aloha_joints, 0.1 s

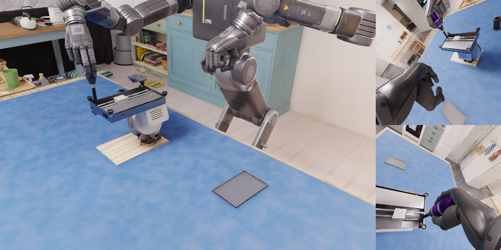R joints 75 4 -32 47 61 -86 -37, 629 -31 308, -2 3 -100, 43 90 2, 28, tips 14 28 124, 24 71 125, 6 70 125, -10 43 56, -22 41 51. L joints 69 80 -55 121 90 -67 6, 402 297 322, 0 0 -100, -82 57 0, 3, tips 18 -33 106, 18 -60 108, 7 -43 74, -10 -40 66, -22 -39 59. Torso joints 342. Base. Camera 1058 834 621, -62 -62 -49, -71 70 0
[1.204, 1.393, -0.960, 2.113, 1.574, -1.164, 0.101, 0.04, 0.018, -0.033, 0.106, 0.018, -0.060, 0.108, 0.007, -0.043, 0.074, -0.010, -0.040, 0.066, -0.022, -0.039, 0.059, 1.314, 0.070, -0.563, 0.825, 1.072, -1.495, -0.650, 0.29, 0.014, 0.028, 0.124, 0.024, 0.071, 0.125, 0.006, 0.070, 0.125, -0.010, 0.043, 0.056, -0.022, 0.041, 0.051, 0.342, 0.000, 0.000, 0.000]

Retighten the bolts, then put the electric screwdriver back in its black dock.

[1.204, 1.395, -0.959, 2.115, 1.575, -1.164, 0.102, 0.04, 0.017, -0.033, 0.107, 0.018, -0.060, 0.108, 0.006, -0.043, 0.074, -0.010, -0.040, 0.065, -0.021, -0.040, 0.060, 1.265, 0.100, -0.574, 0.962, 0.999, -1.474, -0.451, 0.13, 0.018, 0.061, 0.110, 0.022, 0.057, 0.121, 0.006, 0.052, 0.118, -0.010, 0.043, 0.057, -0.021, 0.041, 0.052, 0.342, 0.000, 0.000, 0.000]
